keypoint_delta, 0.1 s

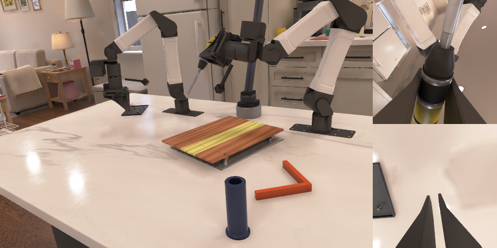R -289 356 1323, -6 100 -4, 3 -4 -100, 10. L 50 145 1114, -60 -10 80, -60 -60 -53, 32. Camera 411, -3 32 95, 100 10 0

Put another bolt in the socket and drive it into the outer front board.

R501502539506500506501501506 L500500500503503503497496497
